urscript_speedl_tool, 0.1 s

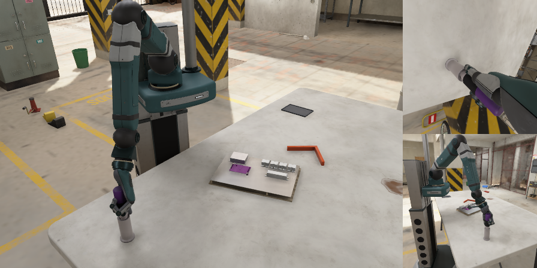R -313 684 782, -69 54 -48, 72 59 -37, 0, tips 71 93 78, 22 48 85, 5 41 72. Base. Camera 815, -2 48 88, 100 4 0

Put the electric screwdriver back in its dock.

speedl(in_tool([0.005, 0.006, 0.000, 0.00, 0.00, 0.00]), a=5)
rq_move(255)
set_thumb([0.000, 0.000, 0.000])
set_index([0.000, 0.000, 0.000])
set_middle([0.000, 0.000, 0.000])
set_base([0.000, 0.000, 0.00])
